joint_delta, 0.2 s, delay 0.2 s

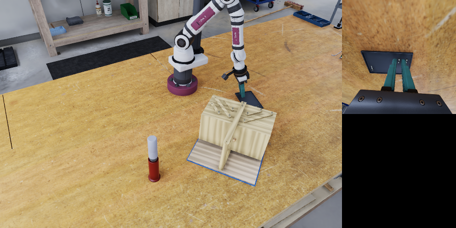R joints -38 32 136 -75 -9 49, 241 227 25, 10 25 -96, -93 36 0, 13. Camera 1007 -669 880, -64 38 -67, 50 86 1

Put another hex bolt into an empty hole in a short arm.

R501507498532497470500
